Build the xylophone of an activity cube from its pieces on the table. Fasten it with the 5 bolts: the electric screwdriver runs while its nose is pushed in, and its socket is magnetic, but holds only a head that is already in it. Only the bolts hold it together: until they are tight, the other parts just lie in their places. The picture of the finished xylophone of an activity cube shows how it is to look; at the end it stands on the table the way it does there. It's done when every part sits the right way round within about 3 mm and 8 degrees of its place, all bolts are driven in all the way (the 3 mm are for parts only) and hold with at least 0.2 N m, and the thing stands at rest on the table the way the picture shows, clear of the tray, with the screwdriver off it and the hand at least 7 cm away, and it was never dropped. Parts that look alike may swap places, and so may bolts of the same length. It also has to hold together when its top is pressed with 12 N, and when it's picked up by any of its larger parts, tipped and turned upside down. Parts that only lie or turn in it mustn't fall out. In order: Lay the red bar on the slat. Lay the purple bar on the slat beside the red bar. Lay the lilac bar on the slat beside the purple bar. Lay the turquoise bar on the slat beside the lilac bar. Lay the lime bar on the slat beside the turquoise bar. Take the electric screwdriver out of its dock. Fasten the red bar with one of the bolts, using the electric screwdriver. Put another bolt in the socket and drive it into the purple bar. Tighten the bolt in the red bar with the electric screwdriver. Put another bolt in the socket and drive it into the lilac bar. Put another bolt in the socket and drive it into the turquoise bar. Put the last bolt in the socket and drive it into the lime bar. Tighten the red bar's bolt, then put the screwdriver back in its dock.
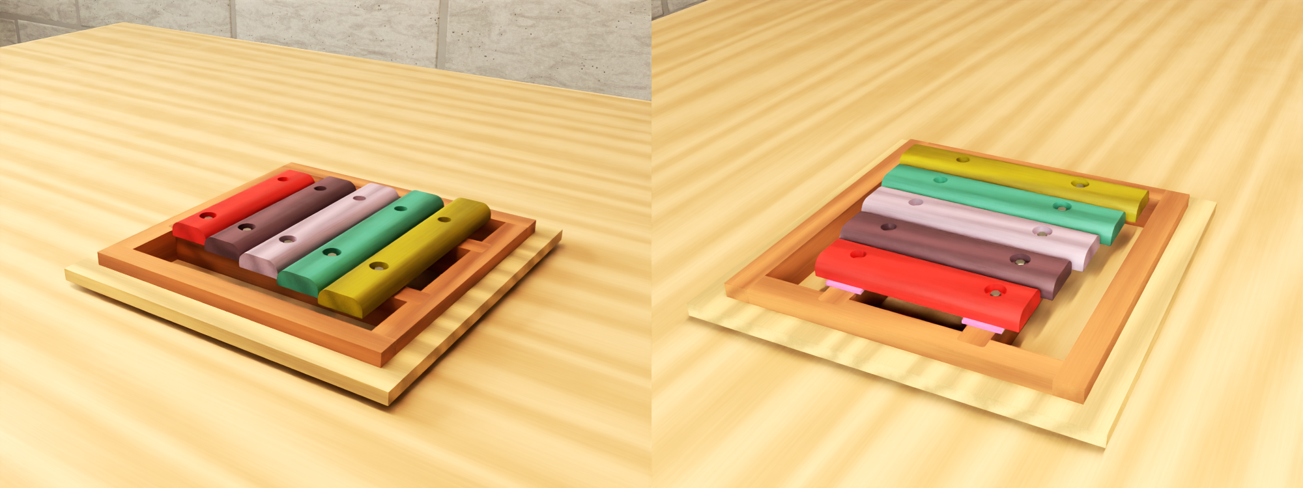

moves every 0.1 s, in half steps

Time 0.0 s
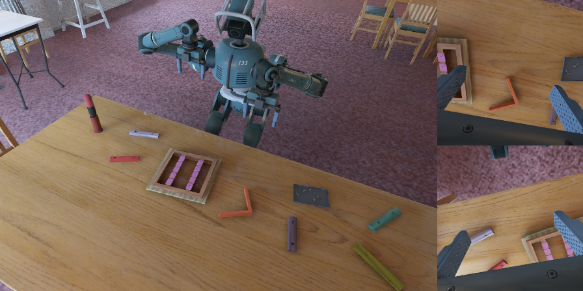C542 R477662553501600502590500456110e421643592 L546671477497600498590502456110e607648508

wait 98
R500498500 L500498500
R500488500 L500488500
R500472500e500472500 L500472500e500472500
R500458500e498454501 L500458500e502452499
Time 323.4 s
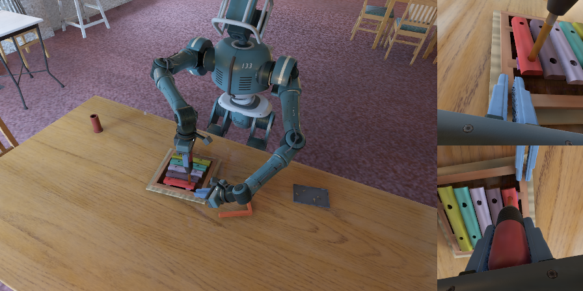C542 R477696444500600500480500402035e450637514 L484731433422550537543500590007e581686462

R498486501
R498476501
R500466500 L501490502
R501460502 L501476502
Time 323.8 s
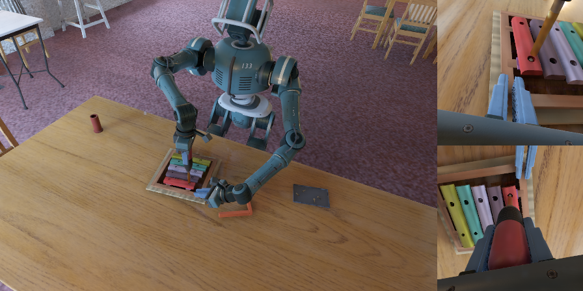C542 R476693444500600501480501402035e451636514 L484731433422550537543500590007e581686462

R501458502 L506466499
R501462502 L518466500499500498500
R503472501 L540470500498500496500
R503482501 L561476501495502494500
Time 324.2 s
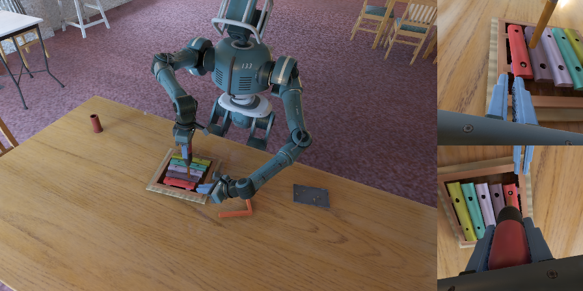C542 R476684444500600501480501402035e452632515 L488724433423552537543500590007e588682461

L586486502489504487500e580466498
R502496499 L604492502484504481500
L614496499480504479500
L614502499479506477500
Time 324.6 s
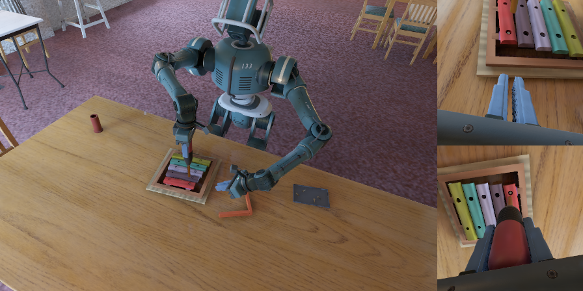C542 R477683444500600501480501402035e452632515 L509722433430564532545505589007e607675462

L614504496480508474500
L614506495483508475500
L616506496481508476500
L619508501480508474500e564464530
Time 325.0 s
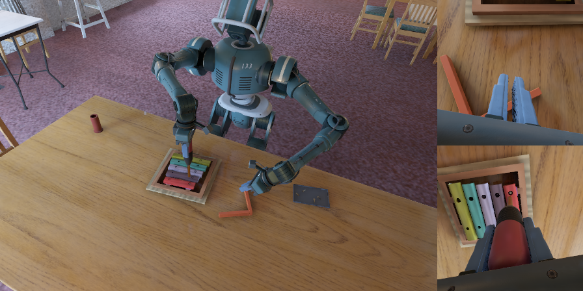C542 R477683444500600501480501402035e452632515 L530723432443578526550508586007e622668467

L619506501482510473500
L618502499483510475500
R500498500 L617504497483508475500
L619504496484508472500
